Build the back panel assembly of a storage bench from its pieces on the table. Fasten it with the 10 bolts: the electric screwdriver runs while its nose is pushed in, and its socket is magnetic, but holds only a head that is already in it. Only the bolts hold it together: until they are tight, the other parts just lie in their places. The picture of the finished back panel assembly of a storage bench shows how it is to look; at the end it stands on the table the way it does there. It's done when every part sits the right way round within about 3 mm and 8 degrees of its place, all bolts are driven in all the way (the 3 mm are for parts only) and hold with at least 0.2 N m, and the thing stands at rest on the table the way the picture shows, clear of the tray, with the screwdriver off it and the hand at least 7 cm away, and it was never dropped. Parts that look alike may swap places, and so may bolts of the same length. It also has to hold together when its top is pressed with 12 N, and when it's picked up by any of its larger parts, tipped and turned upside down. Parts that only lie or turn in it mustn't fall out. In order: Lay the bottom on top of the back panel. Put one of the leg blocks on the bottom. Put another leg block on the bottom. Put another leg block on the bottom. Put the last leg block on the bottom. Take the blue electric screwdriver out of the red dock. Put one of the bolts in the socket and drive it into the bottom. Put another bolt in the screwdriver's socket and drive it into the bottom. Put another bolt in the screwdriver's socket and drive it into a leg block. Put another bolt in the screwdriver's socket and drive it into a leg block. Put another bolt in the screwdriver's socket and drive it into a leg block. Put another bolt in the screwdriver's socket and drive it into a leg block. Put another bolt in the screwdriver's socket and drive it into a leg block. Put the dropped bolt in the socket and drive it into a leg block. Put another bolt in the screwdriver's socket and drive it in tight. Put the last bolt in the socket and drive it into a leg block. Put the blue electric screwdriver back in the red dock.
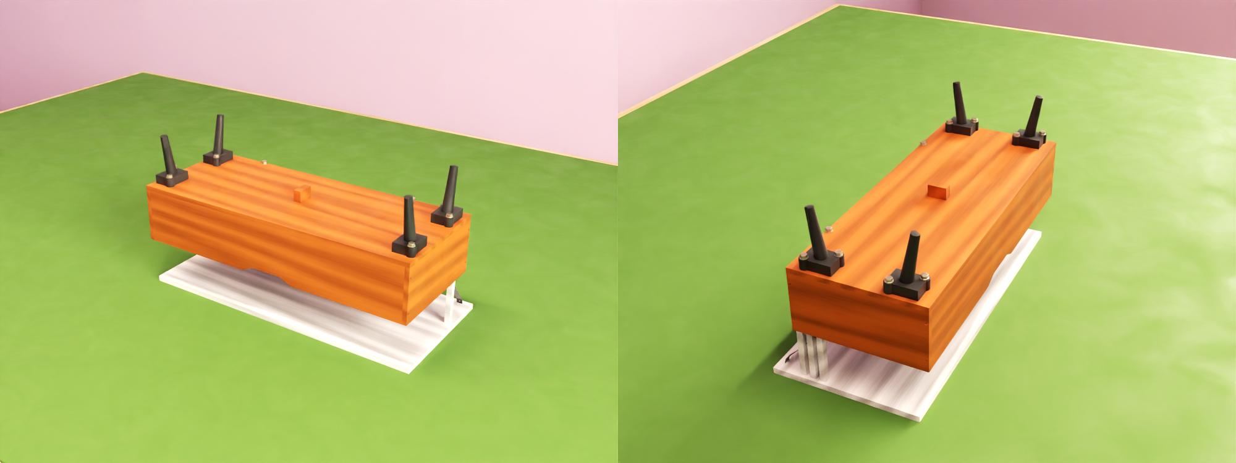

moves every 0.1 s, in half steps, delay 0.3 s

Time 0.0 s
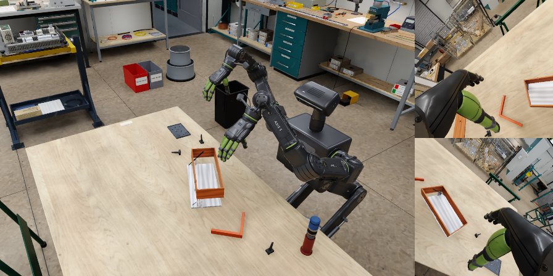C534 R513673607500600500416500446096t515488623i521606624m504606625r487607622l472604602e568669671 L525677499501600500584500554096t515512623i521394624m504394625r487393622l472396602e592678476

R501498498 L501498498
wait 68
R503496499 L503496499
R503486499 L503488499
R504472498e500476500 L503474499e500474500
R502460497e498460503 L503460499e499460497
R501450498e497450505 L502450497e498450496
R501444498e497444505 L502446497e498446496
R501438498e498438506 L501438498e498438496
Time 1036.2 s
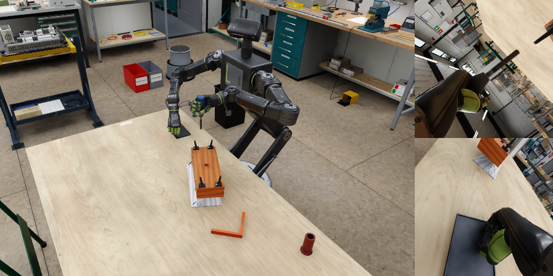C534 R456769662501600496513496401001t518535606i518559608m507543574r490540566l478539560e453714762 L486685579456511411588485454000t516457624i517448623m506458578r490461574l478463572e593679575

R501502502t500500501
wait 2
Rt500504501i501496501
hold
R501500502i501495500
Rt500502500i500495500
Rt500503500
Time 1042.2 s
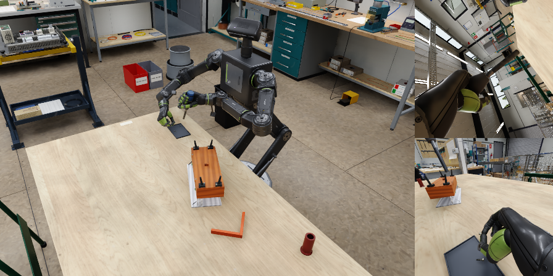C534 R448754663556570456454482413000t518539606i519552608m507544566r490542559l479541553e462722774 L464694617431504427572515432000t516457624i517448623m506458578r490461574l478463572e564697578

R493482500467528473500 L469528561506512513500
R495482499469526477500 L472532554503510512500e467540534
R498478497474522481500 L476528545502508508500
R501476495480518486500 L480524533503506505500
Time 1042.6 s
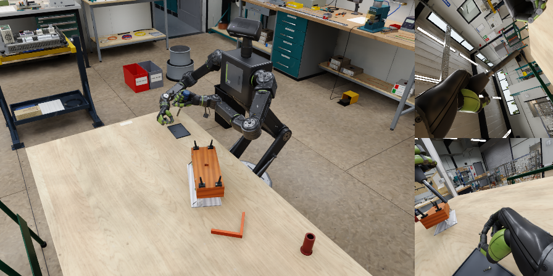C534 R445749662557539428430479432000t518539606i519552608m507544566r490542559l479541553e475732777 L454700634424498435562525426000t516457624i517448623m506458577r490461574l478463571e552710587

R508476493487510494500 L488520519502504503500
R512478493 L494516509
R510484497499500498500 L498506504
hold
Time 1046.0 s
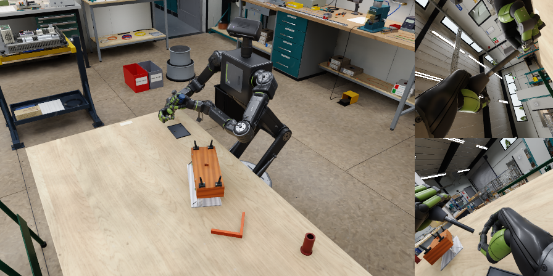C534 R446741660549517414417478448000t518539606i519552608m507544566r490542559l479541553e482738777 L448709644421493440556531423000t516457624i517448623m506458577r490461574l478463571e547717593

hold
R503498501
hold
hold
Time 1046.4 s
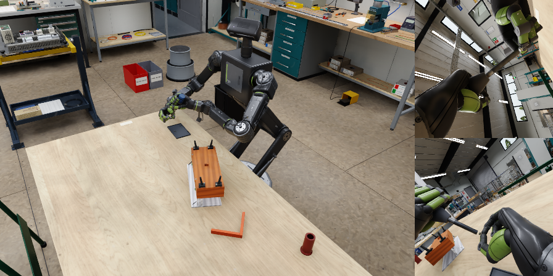C534 R446740659549517414417478448000t518539606i519552608m507544566r490542559l479541553e482738777 L448709644421493440556531423000t516457624i517448623m506458577r490461574l478463571e547717593

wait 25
R504496500m500500502r500500501l500500501
R504494500m500499503r500499502l500500502
R503494498l500499502
R503494498m500500502r500499502
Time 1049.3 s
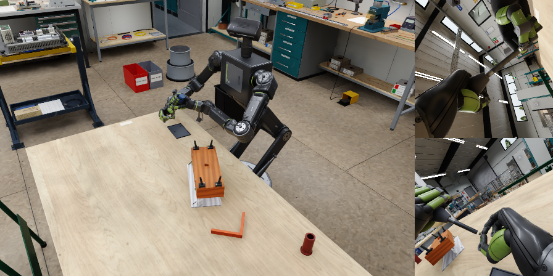C534 R447740659549517414417478448000t518539606i519552608m507544566r490542559l479541553e482738777 L448709644421493440556531423000t516457624i517448623m506458577r490461574l478463571e547717593

Rt500502500l500500501
R503496501
R504494500m500500501
Rt500502499
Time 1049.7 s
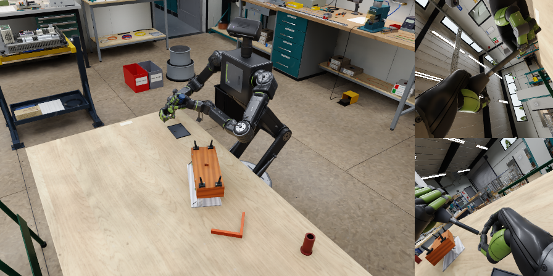C534 R447739659549517414417478448000t518539606i519552608m507544569r490541561l478540555e481737778 L448709644421493440556531423000t516457624i517448623m506458577r490461574l478463571e547717593

R503494498504502502500
R504492500508502502500
R504488500510504501500
R504488500509506499500
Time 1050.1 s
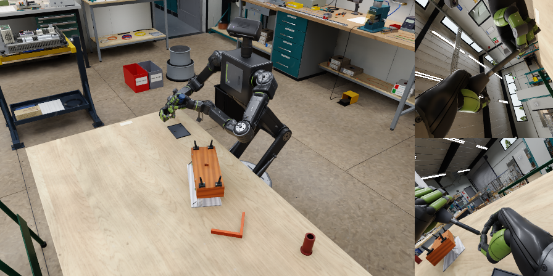C534 R447739659548518414417478449000t517539606i519552608m507544570r490541562l478540556e480736778 L448709644421493440556531423000t516457624i517448623m506458577r490461574l478463571e547717593

R508488498509504499500 L502500499499500498500
R508488498507502500500
R505486497505502501500i501495497
R507486496
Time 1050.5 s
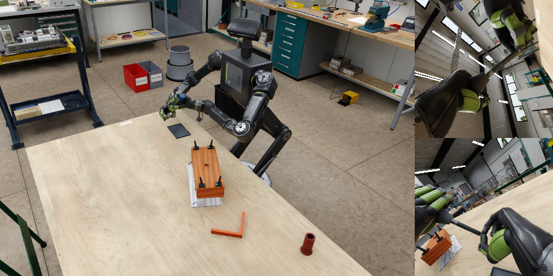C534 R447738659546524414415482450000t517539606i519552608m507544570r490541562l478540556e475730782 L448708644420494440556531423000t516457624i517448623m506458577r490461574l477463571e547717593

R505486497t501503499i501495496
Rt501504499i501494496
R506490499t501506498m500500499 L503502501
Rt501507496r499501499l501500499
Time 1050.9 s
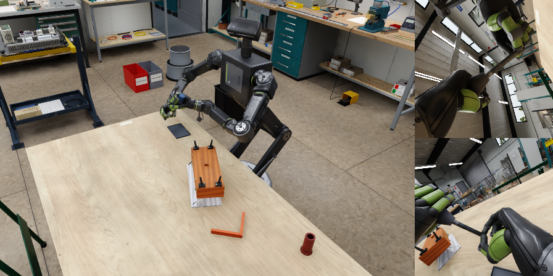C534 R448736659544527414415483451000t517539606i519552608m507544570r490541562l478540556e468722784 L448708643420494440556530423000t516457624i517448623m506458577r490461574l477464571e547716593

Rt501507496i501495498m500500498
Rt501507496i501494497
Rt501507496r500500499l500500499
Rt501508496i501493496m500500499r500500498
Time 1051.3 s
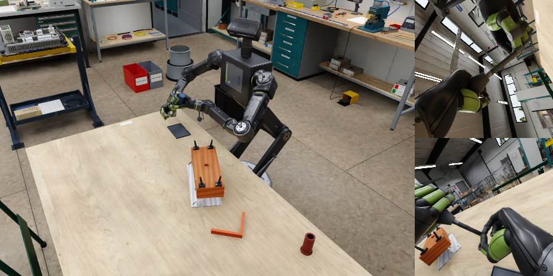C534 R448736659544527415415483450000t517540606i519551607m507544569r490541561l479540555e468721784 L448708643420494440556530423000t516457624i517448623m506458577r490461574l477464571e547716593

Rt502509495i502492495m500500498
Rl500500499
Rr500501499
R503500498t502510495m500501499l500501499
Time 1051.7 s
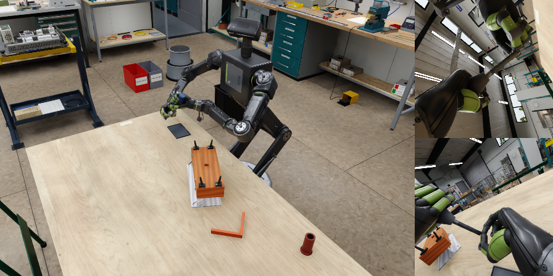C534 R448736659544527415415484451000t517541606i521550607m507544567r490541560l478540554e468721784 L448708643420494440556530423000t516457624i517448623m506458577r490462574l477464571e547716593

Ri502491495r500501499
Rt503511494i502491494 L503496501t502487495
Ri502490493
Rt503512493m500500499r500500499l501500499
Ri502489493 Lt502486495
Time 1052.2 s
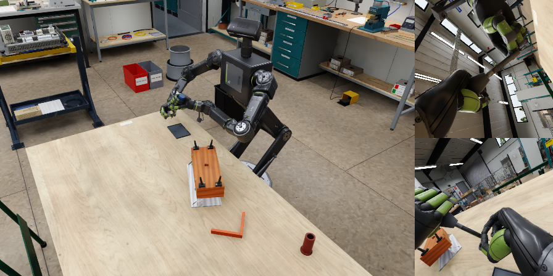C534 R448735659544527414415483450000t516541606i519550607m507545565r490542558l478541553e468721784 L448709643420493440556529422000t516457624i517448623m506458577r490461574l477463571e547716593

Rt503513492i502488492r500501499
Rt503514492m500500499r500501499l500500499
Rr500501499
Rm500500499l500501499 Lt502487495
Rr500500499
Rt503513492
Lt502486495
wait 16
Lt503486495i502511496
hold
hold
Lt502487495
hold
Li501511495
Lt502486495
hold
hold
hold
Li502510495
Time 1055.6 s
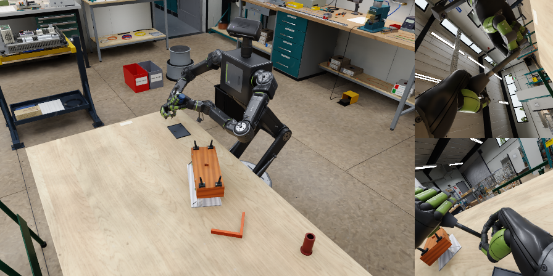C534 R448735659545527415415483450000t517541606i520550607m507545563r490543556l478542551e468721784 L448709644420493440556529422000t516458624i517448623m506458577r490461574l477463571e547716593

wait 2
R500502500
R498508501
R498510501 Lt503485494
R498510501i502489492
R500506500t502508494i501493494m500500502r500499502l500499501
R501502502t502500498i500502498m499499507r500499504l501498505 L503494498t502485494
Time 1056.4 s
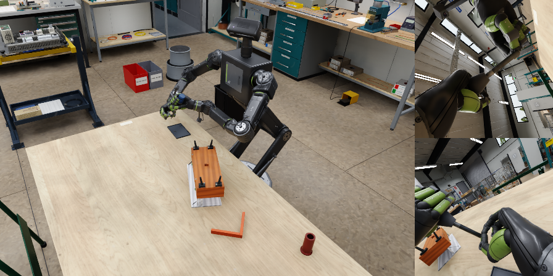C534 R448737659545527415415483450000t517541606i520550607m507545563r490543556l478542551e469722784 L448709644420493440556529422000t516458624i517448623m506458577r490461574l477463571e547716593

R495494515500498500500t501494500i499508500m499499509r500497507l501497506 L510480494
R490490525501492502500i498508501m500500506r500498508l501498507e507500512 L518464484502498499500
R494496520506474506500t500495501m500500505r500499505l500499504 L529450463501494497500
R499500510511460510500m500500502r500500502 L533444443501490495500e528456462
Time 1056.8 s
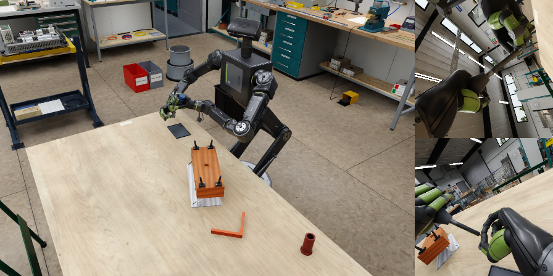C534 R447738660545527415415483450000t517541605i520552606m506544567r490542559l479540554e471725783 L448708643420493440556530423000t516457624i517448623m506458577r490461574l477463571e547716593

R502500503513452511500m500500502r500500501l500500501 L535452427500484493500t502486495
R503502501514448512500 L535460423500482493500e539456464
R504502502511448514500 L531468420499480491500i502511495
R502500503509446515500 L528470415499480491500
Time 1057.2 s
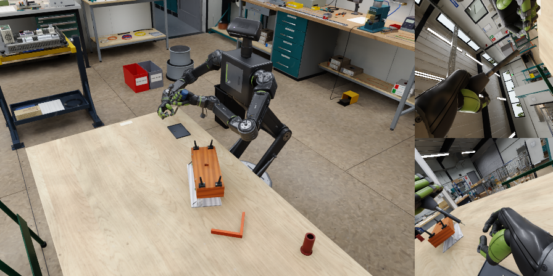C534 R446738664561534428429483432001t518535606i519559608m506544573r490540565l479539559e470725782 L454698634424495435561528426000t516457624i517448623m506458577r490461574l477463571e551710587

R504502502509446515500 L528474415499480491500
R505502501509448518500 L530476414501478490500t502485494e545460477
R507504503504448518500 L528478415501478490500
R507504503503446520500 L525480414501478490500
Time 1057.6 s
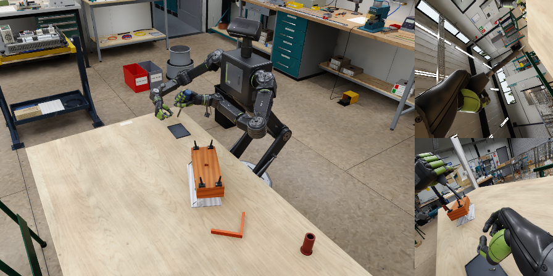C534 R447740666580546460464484408001t518535606i519559608m506544574r490540566l479539559e461723770 L461692615434499425573523435000t516458624i517448623m506458577r490461574l477463571e561702580

R507504503503446520500 L525484414501478490500
R505502501500448519500 L527484413499478491500e540470489
R505504501499448517500 L527484413501478490500
R507504503497448518500 L526486412501480490500
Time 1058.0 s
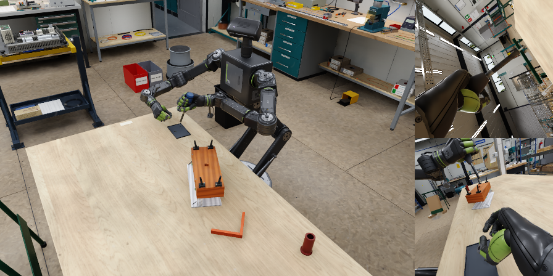C534 R448741667581558495505484401001t518535606i519559608m506544574r490540566l479539559e454718753 L467688595447503415584517449000t516457624i517448623m506458577r490461574l477463571e570694576

R508502502494446518500 L526486412502480492500
R508502502492446517500 L527486413502478492500
R508504502492448517500 L525486414501478490500
R508506502490448515500e505466439 L525490414501478490500e515480498
